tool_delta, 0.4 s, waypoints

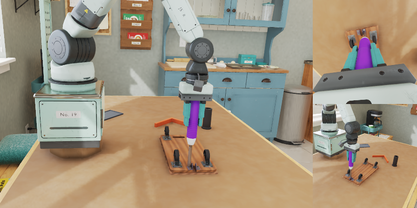R 126 279 842, -1 100 -1, -99 -1 -11, 32. Camera 453, 1 26 97, 100 -4 0

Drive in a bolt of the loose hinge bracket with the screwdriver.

R499501499500502500469
